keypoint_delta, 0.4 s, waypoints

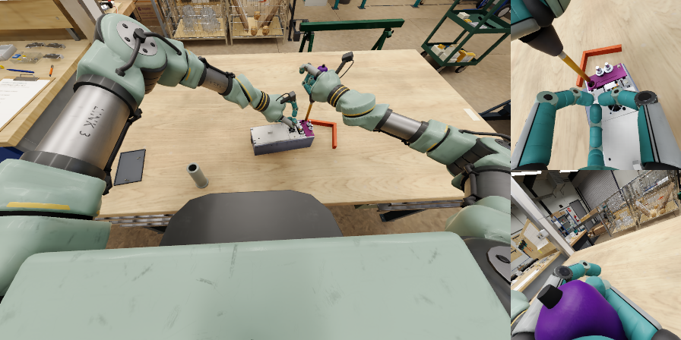R 157 339 575, -54 4 84, 40 89 22, 9, tips 0 0 138, -14 -8 56, 18 -12 85. L 146 468 485, 79 59 15, 24 -7 -97, 8, tips 0 12 132, 10 -6 133, -10 -6 132. Base. Camera 571, 0 87 49, 100 0 0

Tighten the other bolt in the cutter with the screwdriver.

R503495501494506494486489491t500502499i525520463m459514437 L500500501501500495499501503t500500500i500500500m500500500 B500500500
